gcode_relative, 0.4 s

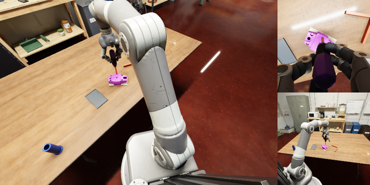R 644 187 205, -4 -4 -100, 27 -96 3, 21, tips 0 -25 173, 30 11 175, 0 19 177, -30 95 176. Base. Camera 9 142 701, 56 -11 -82, -19 -98 0

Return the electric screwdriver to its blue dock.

G91 G1 X0.0 Y0.0 Z0.0 A0.0 B0.0 C0.0 S5.8
